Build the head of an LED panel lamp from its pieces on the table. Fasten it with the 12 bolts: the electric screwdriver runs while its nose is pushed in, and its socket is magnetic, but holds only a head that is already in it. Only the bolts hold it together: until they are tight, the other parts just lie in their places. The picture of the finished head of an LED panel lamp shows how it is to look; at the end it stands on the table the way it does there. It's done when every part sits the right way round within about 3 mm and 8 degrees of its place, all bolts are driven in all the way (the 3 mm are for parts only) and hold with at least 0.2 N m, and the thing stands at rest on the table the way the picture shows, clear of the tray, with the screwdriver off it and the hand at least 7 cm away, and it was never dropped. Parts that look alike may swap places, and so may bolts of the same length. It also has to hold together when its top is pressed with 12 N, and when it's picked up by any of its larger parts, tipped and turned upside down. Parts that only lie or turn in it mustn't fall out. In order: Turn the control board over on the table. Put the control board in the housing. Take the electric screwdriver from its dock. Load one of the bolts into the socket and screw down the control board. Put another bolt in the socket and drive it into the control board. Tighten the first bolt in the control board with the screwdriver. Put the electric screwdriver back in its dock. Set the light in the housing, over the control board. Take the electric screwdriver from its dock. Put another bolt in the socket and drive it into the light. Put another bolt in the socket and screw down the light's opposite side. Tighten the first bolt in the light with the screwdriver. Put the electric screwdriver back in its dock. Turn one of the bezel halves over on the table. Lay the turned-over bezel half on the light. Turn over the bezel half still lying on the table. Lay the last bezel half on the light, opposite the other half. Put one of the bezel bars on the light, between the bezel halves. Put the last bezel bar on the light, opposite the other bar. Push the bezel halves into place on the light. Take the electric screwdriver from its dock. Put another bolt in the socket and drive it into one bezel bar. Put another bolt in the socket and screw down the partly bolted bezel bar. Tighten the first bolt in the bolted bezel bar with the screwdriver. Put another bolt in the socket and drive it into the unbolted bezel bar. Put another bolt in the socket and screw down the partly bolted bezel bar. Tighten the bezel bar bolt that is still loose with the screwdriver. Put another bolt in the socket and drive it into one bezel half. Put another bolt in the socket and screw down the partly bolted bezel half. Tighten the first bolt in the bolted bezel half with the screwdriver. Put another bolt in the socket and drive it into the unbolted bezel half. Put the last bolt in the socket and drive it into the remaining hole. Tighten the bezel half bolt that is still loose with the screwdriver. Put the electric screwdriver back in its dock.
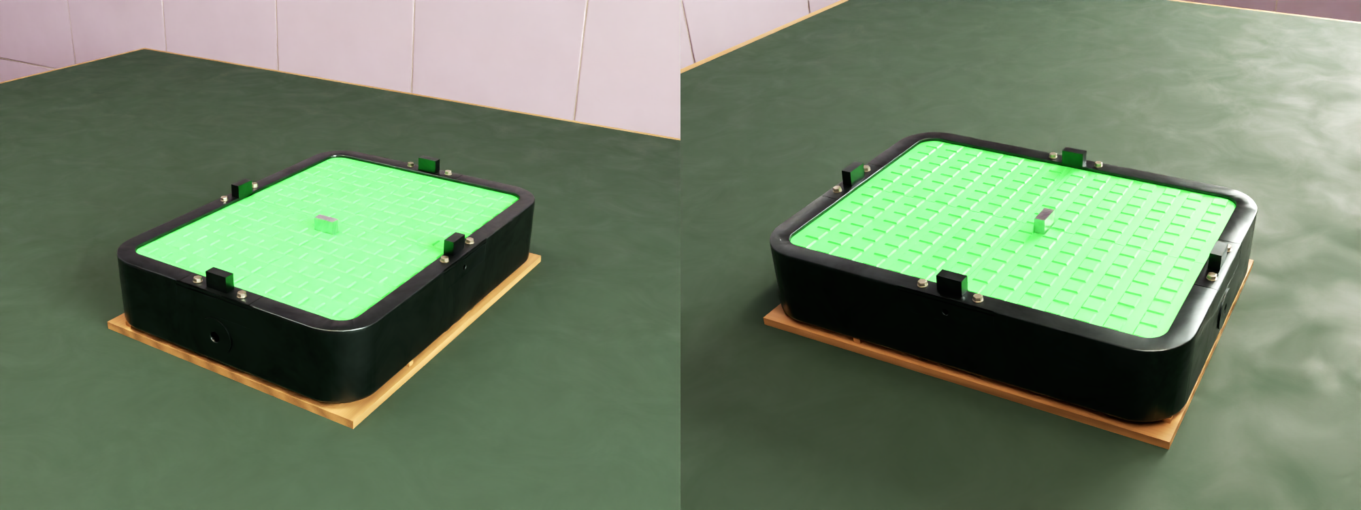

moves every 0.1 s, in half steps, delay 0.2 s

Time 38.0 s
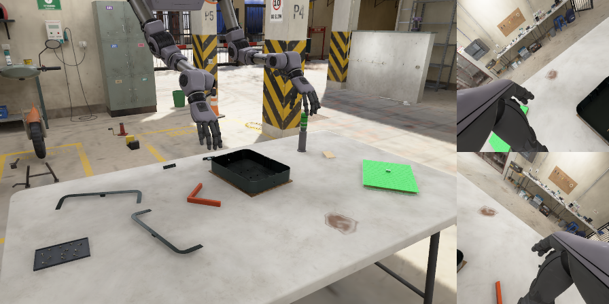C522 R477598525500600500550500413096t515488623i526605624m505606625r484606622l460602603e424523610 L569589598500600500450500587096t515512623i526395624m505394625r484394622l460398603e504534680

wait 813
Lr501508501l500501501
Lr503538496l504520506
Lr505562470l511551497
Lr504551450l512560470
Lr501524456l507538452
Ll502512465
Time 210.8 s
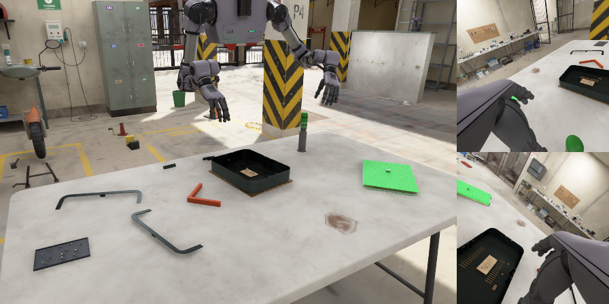C522 R482595590505600493558491419096t515488623i526605624m505606625r484606622l460602603e438575684 L605592658460591498488497599096t515512623i526394624m505393626r484394622l460399604e606547763

L510524519503504538500
L508526518501500537500
L506528518502498535500
L504530519502496535500
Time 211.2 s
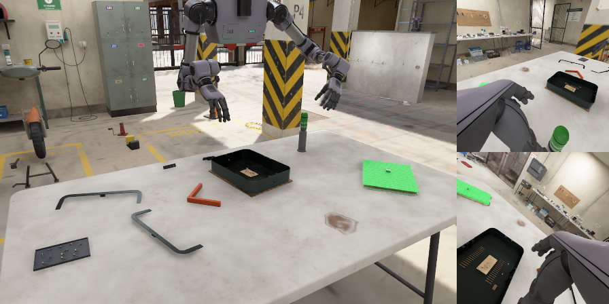C522 R482595590505600493558491419096t515488623i526605624m505606625r484606622l460602603e438575684 L606596662436577502493491599096t515512623i526394624m505393626r484394622l460399604e611543762

L502530517499494537500
L502530517497490536500
L500530516496488534500
L498530516494486532500
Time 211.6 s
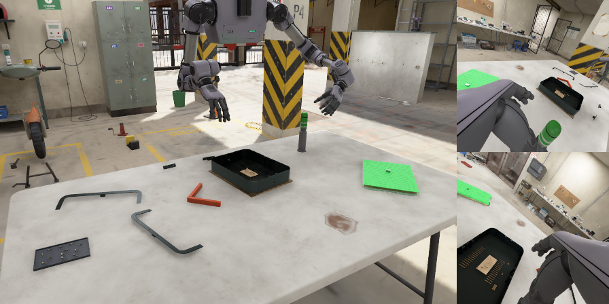C522 R482595590505600493558491419096t515488623i526605624m505606625r484606622l460602603e438575684 L606602666418557499492489599096t515512623i526394624m505393626r484394622l460399604e609547759

L497530512492482531500
L495528511491480529500
L493528511489478528500
L492528508488476526500
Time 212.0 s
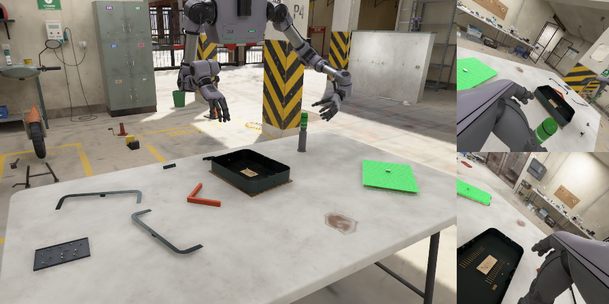C522 R482595590505600493558491419096t515488623i526605624m505606625r484606622l460602603e438575684 L605607668408536487482491598096t515512623i526394624m505393626r484394622l460399604e605552757

L490528506484476523500
L488528505482476522500
L489526503480476522500
L489524502481478518500
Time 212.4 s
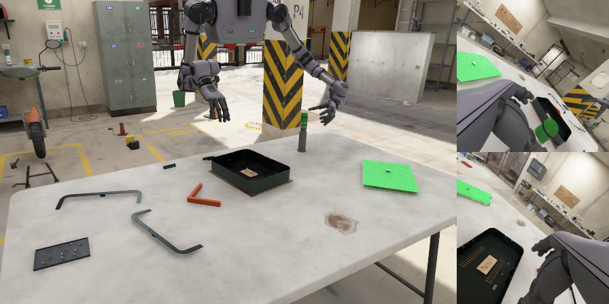C522 R482595590505600493558491419096t515488623i526605624m505606625r484606622l460602603e438575684 L603612669407516468467497594096t515512623i526394624m505393626r484394622l460399604e599557756

L489522502484482515500
L491518502487486513500
L496510501490490508500
hold
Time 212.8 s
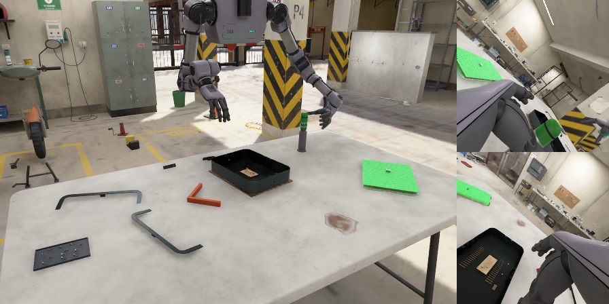C522 R482595590505600493558491419096t515488623i526605624m505606625r484606622l460602603e438575684 L601617670412499453453503588096t515512623i526394624m505393626r484394622l460399604e594562751

hold
hold
hold
hold
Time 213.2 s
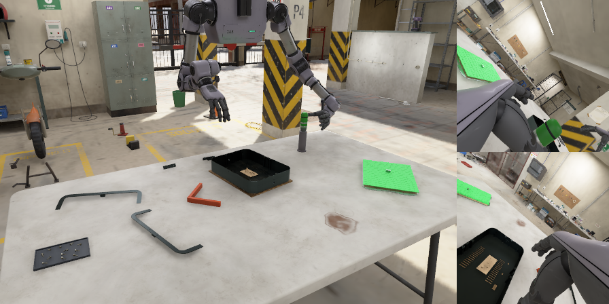C522 R482595590505600493558491419096t515488623i526605624m505606625r484606622l460602603e438575684 L601617669413495450450505587096t515512623i526394624m505393626r484394622l460399604e593563750

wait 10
L495500497
L487500493
L472500487
L460498480
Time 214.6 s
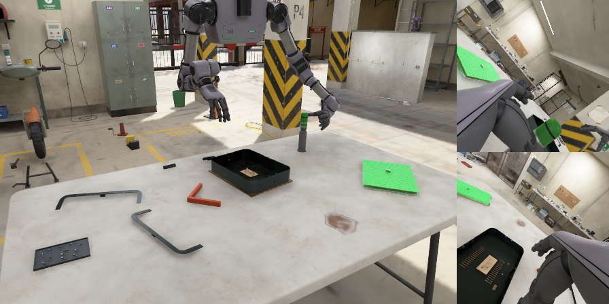C522 R482595590505600493558491419096t515488623i526605624m505606625r484606622l460602603e438575684 L600617669413495450450505587096t515512623i526394624m505393626r484394622l460399604e592563751

L447500471
L441500465
L439500464
L440502467
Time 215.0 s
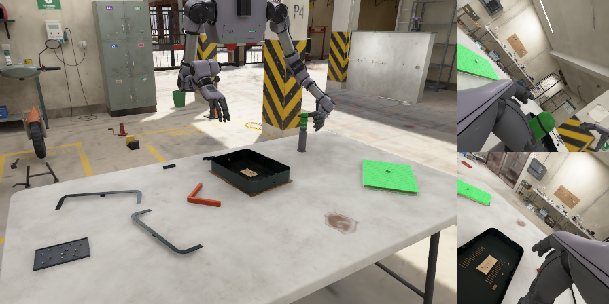C522 R482595590505600493558491419096t515488623i526605624m505606625r484606622l460602603e438575684 L589617663413495450450505587096t515512623i526394624m505393626r484394622l460399604e586565753

L451502474
L460500478
L471498483
L481498487
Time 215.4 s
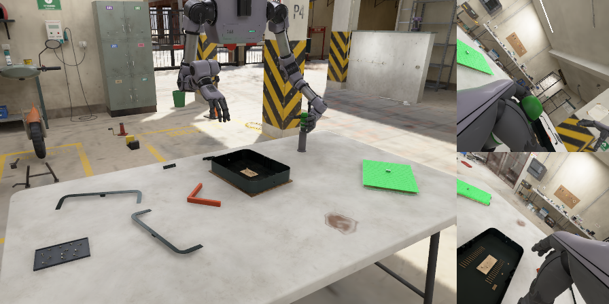C522 R482595590505600493558491419096t515488623i526605624m505606625r484606622l460602603e438575684 L578617657413495450450505587096t515512623i526394624m505393626r484394622l460399604e579568752

L489500493
hold
L498500500
hold
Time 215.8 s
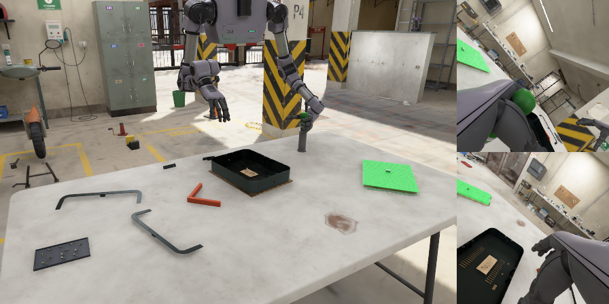C522 R482595590505600493558491419096t515488623i526605624m505606625r484606622l460602603e438575684 L576617655413495450450505587096t515512623i526394624m505393626r484394622l460399604e577569752

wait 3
Lm500501500
Lm500518499r501508501l500501500
Li500501500m500545487r503538496l504520506
Lm500556463r505562470l510549497
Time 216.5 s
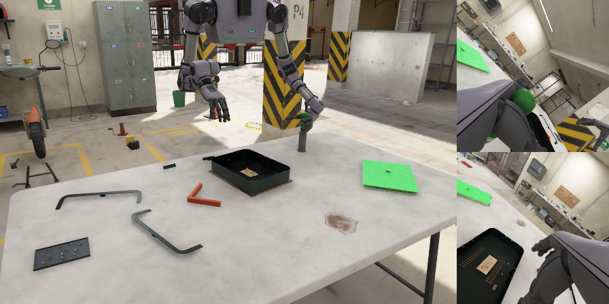C522 R482595590505600493558491419096t515488623i526605624m505606625r484606622l460602603e438575684 L576617655413495450450505587096t515512623i526394624m505395626r484394622l461399604e577569752

Lm500538455r504551450l511557468
Lm500516469r501523456l507537450
Lr500504478l501510462
Lm500501496r500500488l499499483
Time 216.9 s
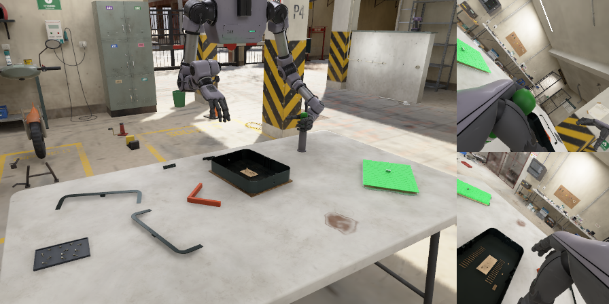C522 R482595590505600493558491419096t515488623i526605624m505606625r484606622l460602603e438575684 L576617655413495450450505587073t515512623i526395624m505454584r489459582l473461587e577569752

Lm500501496r500499488l499498484
Lm500501496r500499488l499499485
Lm500501495r500499487l499498484
L502500500502502500500t500495502i499508502m500500496r500499489
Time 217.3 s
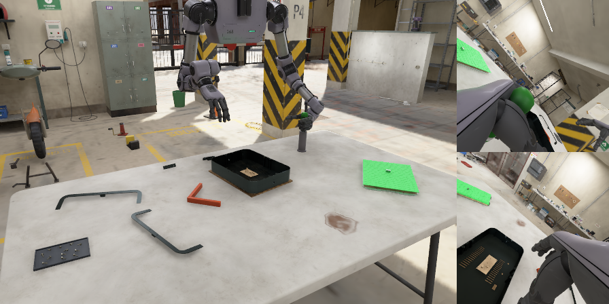C522 R482595590505600493558491419096t515488623i526605624m505606625r484606622l460602603e438575684 L575617655413495450450505587072t515512623i526395624m505457578r489461576l473464574e576569752

Li499510502r500499490l499499486
Li499508501r500499491
Lt500502500i499504500
Li500503499
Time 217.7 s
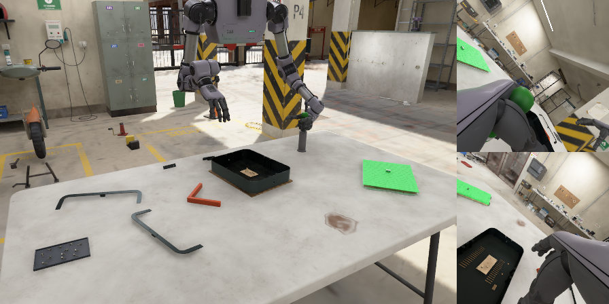C522 R482595590505600493558491419096t515488623i526605624m505606625r484606622l460602603e438575684 L575617655413495451451504587064t515510624i525404626m505457577r489461575l474464574e576569752

Li499503500
Li499504500
Li499505500
hold
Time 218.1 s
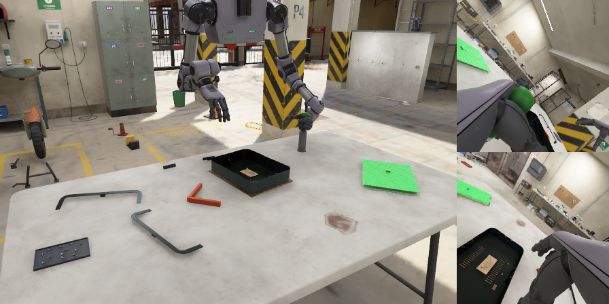C522 R482595590505600493558491419096t515488623i526605624m505606625r484606622l460602603e438575684 L575617655413495451451504587065t515513623i525408626m505457577r489461575l474464574e576569752

Li499504500
Li499505500
Li499505500
Li499505500
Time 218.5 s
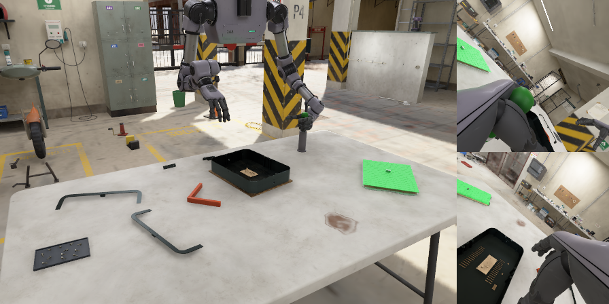C522 R482595590505600493558491419096t515488623i526605624m505606625r484606622l460602603e438575684 L575617655413495451451504587062t515513623i524414626m505457577r489461575l474464574e576569752

Li499505500
Li499505500
Li499505500
Li499505500
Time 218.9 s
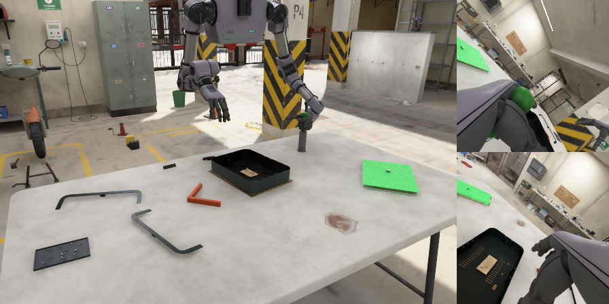C522 R482595590505600493558491419096t515488623i526605624m505606625r484606622l460602603e438575684 L575617655413495451451504587059t515513623i523421626m505457577r489461575l474464574e576569752

Li499505500
Li499505500
Li499505500
Li499506500
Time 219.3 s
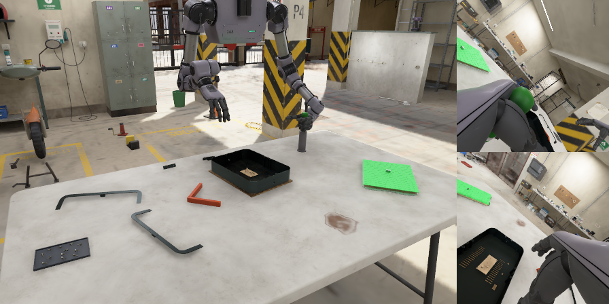C522 R482595590505600493558491419096t515488623i526605624m505606625r484606622l460602603e438575684 L575617655413495451451504587056t515513623i523427626m505457577r489461575l474464574e576569752

Li499506500
Li499506500
Li499506500
Li499506500
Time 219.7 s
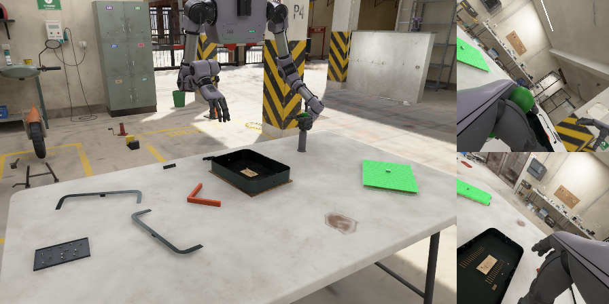C522 R482595590505600493558491419096t515488623i526605624m505606625r484606622l460602603e438575684 L575617655413495451451504587052t515513623i522435626m505457577r489461575l474464574e576569752

Li499506499
Li499506499
Li499505500
hold
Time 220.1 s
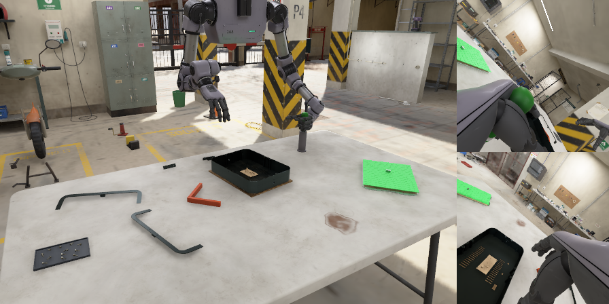C522 R482595590505600493558491419096t515488623i526605624m505606625r484606622l460602603e438575684 L575617655413495451451504587048t515513623i521442625m505457577r489461575l474464574e576569752

Li499505500
Lt500492503i500503499
Lt500483504i499510495
Lt501473504i499517490
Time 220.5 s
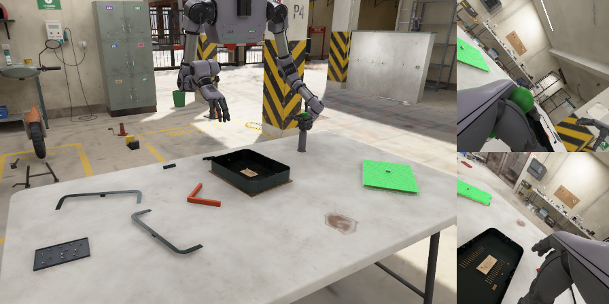C522 R482595590505600493558491419096t515488623i526605624m505606625r484606622l460602603e438575684 L575617655413495451451504587045t515512623i521448626m505457577r489461575l474464574e576569752

Lt501468502i498520487
Li499513492
Li500504498
Li500498502
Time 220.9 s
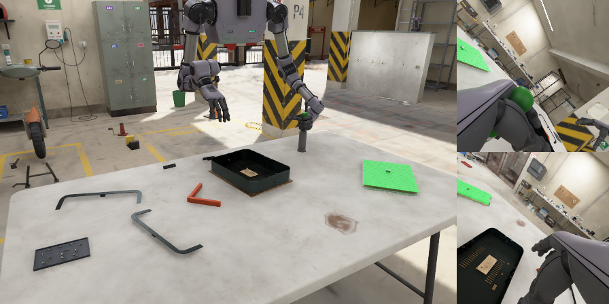C522 R482595590505600493558491419096t515488623i526605624m505606625r484606622l460602603e438575684 L575617655413495451451504587009t516487627i519468614m505457577r489461575l474464573e576569752

Li500499501
Lt500493500i500501499
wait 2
Lt499493500i500501500
hold
L501500502
L501498502
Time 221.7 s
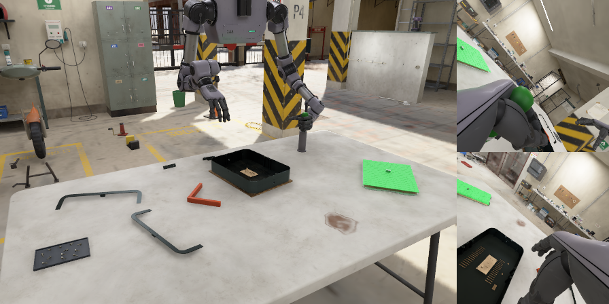C522 R482595590505600493558491419096t515488623i526605624m505606625r484606622l460602603e438575684 L575617655413495451451504587006t516483627i519468615m505457577r489461575l474464573e576569752

L501492502
L501478502
L502460500
L500442498
L500428498
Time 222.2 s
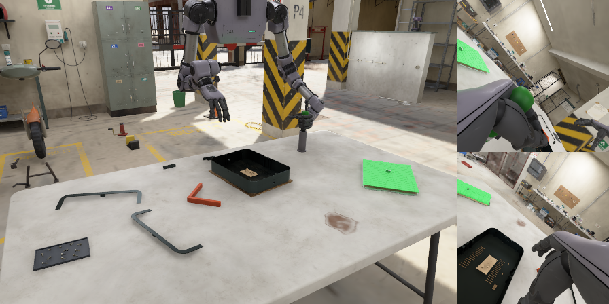C522 R482595590505600493558491419096t515488623i526605624m505606625r484606622l460602603e438575684 L575613656413495451451504587006t515483627i519468615m505457577r489461575l474464573e577568756

L502420499500498498500
L502418499
L500422498
L498432500
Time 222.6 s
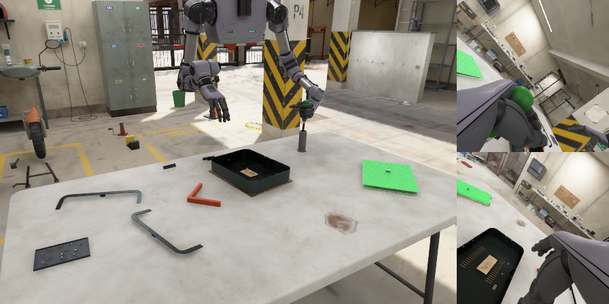C522 R482595590505600493558491419096t515488623i526605624m505606625r484606622l460602603e438575684 L576597655413496451450504587005t515483627i519468615m505457577r489461575l474464573e582561766

L498444500
L498460500
L500480498
hold
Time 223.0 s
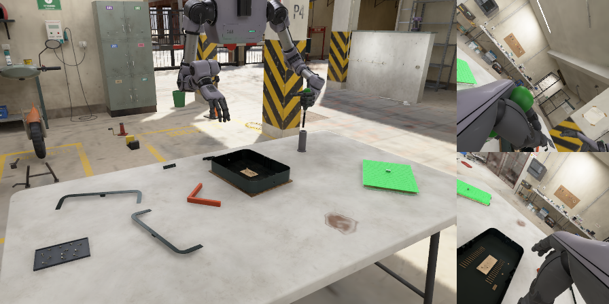C522 R482595590505600493558491419096t515488623i526605624m505606625r484606622l460602603e438575684 L575585655413496450450504587005t515483627i519468615m505457577r489461575l474464573e588555771

L500498500
hold
hold
hold
hold
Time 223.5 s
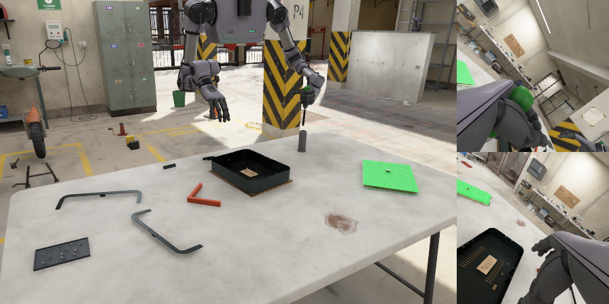C522 R482595590505600493558491419096t515488623i526605624m505606625r484606622l460602603e438575684 L575584655413495450450504587005t515483627i519468615m505457577r489461575l474464573e588555771

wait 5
Rm500499500
Rm500485500r501492501l500499501
Rm500453485r503462496l504480506
Ri500499500m500446465r505438470l511449497
Rm500461454r504449450l512440470 Li500500499
Rm500484466r501476456l507462452
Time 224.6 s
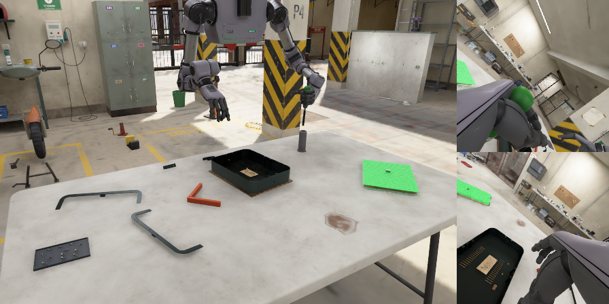C522 R482595590505600493558491419079t515488623i526605625m505559609r488563614l466575609e438575684 L575584655413495450450504587005t515483627i519468615m505457577r489461575l474464573e588555771

Rl502488465 Li500500501
Rr500499493l500500486 Li500500501
Rr500501495l500500496 Li500501500
Rl500501497 Li500502498
